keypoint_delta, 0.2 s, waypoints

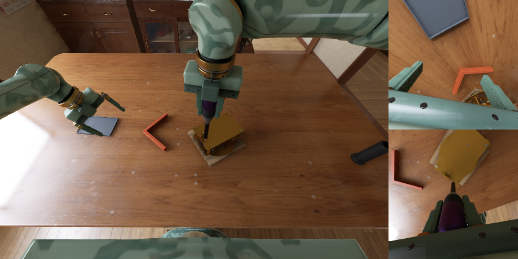R 38 290 260, 0 100 0, 98 0 -20, 34. L -312 440 346, 41 91 8, 62 -34 70, 110. Base. Head 0 55. Camera 535, 0 82 57, 100 0 0

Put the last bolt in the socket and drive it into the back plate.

R512510490533501493466501506 L472495513479534469430497511 B500500500
